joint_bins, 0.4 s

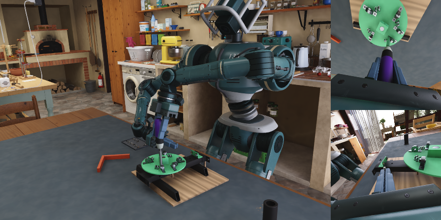R joints 50 48 -87 89 -24 57 -115, 363 -69 92, -25 95 -19, 97 25 0, 2. L joints 101 20 -104 93 -99 73 -109, 533 44 224, 34 -2 -94, 7 100 0, 29. Torso joints 401. Base. Camera 1094 800 584, -60 -75 -28, -77 63 -5

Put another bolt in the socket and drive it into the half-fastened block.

128 128 128 127 128 128 128 0 132 128 132 127 133 133 125 0 128 128 128 128
